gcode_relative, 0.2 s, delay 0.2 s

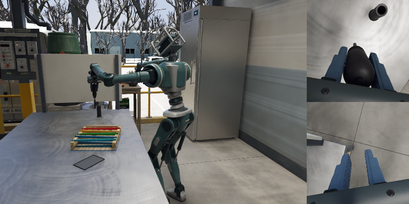R 638 -247 1042, 36 -10 -93, -22 -97 1, 24. L 604 327 1046, 22 -10 -97, -44 -90 -1, 36. Base. Camera -985 1532 1387, 60 -77 -22, -79 -61 1

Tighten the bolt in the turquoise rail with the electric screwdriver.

T2 G91 G1 X-29.4 Y36.5 Z-6.3 A0.1 B0.2 C1.3 S1.5
